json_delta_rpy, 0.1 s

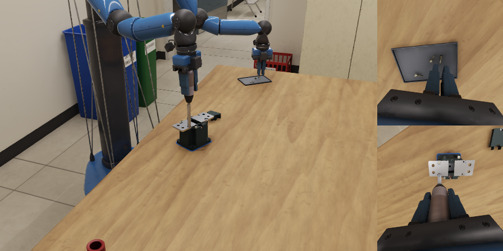R 685 -124 233, 7 2 -100, -23 97 0, 35. L 393 586 44, 0 0 -100, 61 79 0, 10. Base. Camera 1642 -910 737, -69 56 -46, 64 77 -2

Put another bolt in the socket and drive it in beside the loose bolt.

{"right": {"grip": 0.28}}
